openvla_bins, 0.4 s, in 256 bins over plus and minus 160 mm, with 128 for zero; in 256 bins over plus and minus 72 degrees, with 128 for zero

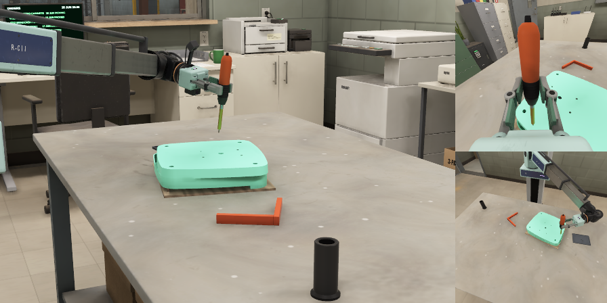R -14 -174 1816, 76 33 -57, -65 23 -73, 30. Base. Camera 473, -1 -97 -23

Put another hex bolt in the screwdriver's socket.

150 135 135 119 127 120 0 128 128 128
